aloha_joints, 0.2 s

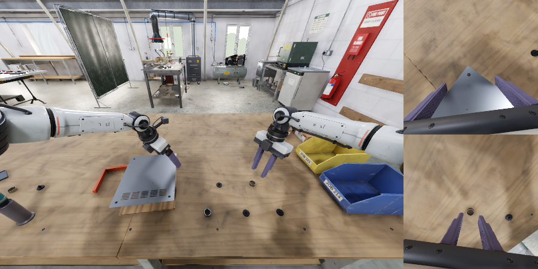R joints 91 37 -100 65 -75 82 -94, 560 -252 87, -9 15 -98, -87 -50 0, 40. L joints 103 27 -125 72 -67 46 -3, 637 162 85, 28 -22 -94, -62 -78 0, 128. Torso joints 320. Base. Head 0 34. Camera 159 -1 547, 83 0 -56, 0 -100 0
[1.801, 0.474, -2.190, 1.250, -1.171, 0.807, -0.052, 1.00, 1.584, 0.639, -1.748, 1.126, -1.308, 1.434, -1.639, 0.31, 0.320, 0.000, 0.000, 0.000, 0.000, 0.593]

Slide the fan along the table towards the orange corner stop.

[1.815, 0.556, -2.190, 1.346, -1.224, 0.806, -0.029, 1.00, 1.583, 0.638, -1.748, 1.127, -1.310, 1.432, -1.638, 0.31, 0.321, 0.000, 0.000, 0.000, 0.000, 0.593]
